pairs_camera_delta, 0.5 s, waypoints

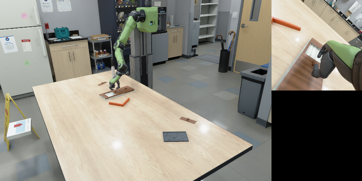R -191 -4 1893, 2 91 40, -81 25 -53, 15, tips 17 26 106, 17 68 107, 7 44 74, -10 41 66. Base. Camera 778, -4 -92 -40

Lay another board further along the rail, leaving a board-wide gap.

position x=-1 y=-9 z=+19 rotation rx=-2.2 ry=-9.3 rz=-3.8 grip=-8 thumb thumb_x=+1 thumb_y=+6 thumb_z=-1 index index_x=+1 index_y=-6 index_z=-1 middle middle_x=+0 middle_y=+0 middle_z=-3 ring ring_x=+0 ring_y=+0 ring_z=-3 | base forward=+0 left=+0 turn_left=+0.0
